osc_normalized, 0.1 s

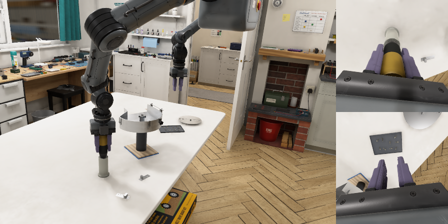R 331 -330 251, 0 0 -100, -75 -67 0, 25. L 379 309 126, 0 0 -100, -70 -72 0, 36. Base. Camera -260 1127 652, 38 -86 -33, -91 -42 6

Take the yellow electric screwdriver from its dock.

[0.000, 0.000, 0.000, 0.000, 0.000, 0.000, 0.46, 0.000, 0.000, 0.000, 0.000, 0.000, 0.000, 0.42, 0.000, 0.000, 0.000]
